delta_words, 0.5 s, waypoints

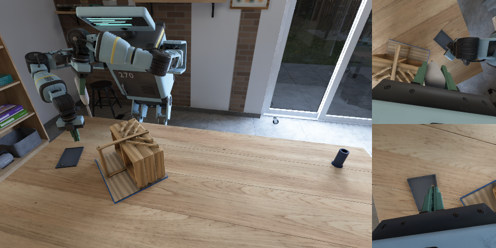R -568 629 836, 0 100 -1, 97 0 23, 2. L -449 343 796, -20 97 -14, -60 -1 80, 33. Base. Camera 1468, 0 54 84, 100 0 0

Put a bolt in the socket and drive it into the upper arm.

R right 2 up 9 near 1 cw 21 open 3 L up 1 close 33 B500500500
